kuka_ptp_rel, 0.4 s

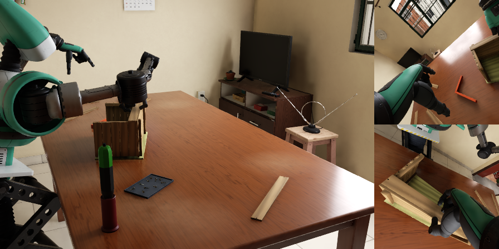R joints 110 23 -86 69 118 -98 -89, 552 -69 151, 15 -14 -98, -73 65 -20, 20, tips 17 22 106, 17 72 107, 6 43 74, -10 41 66, -21 39 60. L joints 58 59 -1 119 70 -92 10, 522 302 294, 26 0 -97, -91 35 -24, 70, tips 15 11 123, 16 -104 124, 6 -43 75, -10 -40 66, -21 -39 60. Torso joints 148. Base. Camera -379 -1313 582, 67 68 -30, 71 -70 0

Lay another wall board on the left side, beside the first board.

R: PTP_REL {A1 2.53, A2 2.63, A3 2.69, A4 4.12, A5 1.73, A6 -2.99, A7 3.65}
R: GRIP(19.8)
L: PTP_REL {A1 11.28, A2 -3.89, A3 -8.94, A4 -16.91, A5 -1.50, A6 -1.24, A7 -5.84}
L: GRIP(43.5)
L: SET_thumb({thumb_x 0.2, thumb_y -14.7, thumb_z -5.2})
L: SET_index({index_x 0.1, index_y 15.5, index_z -8.2})
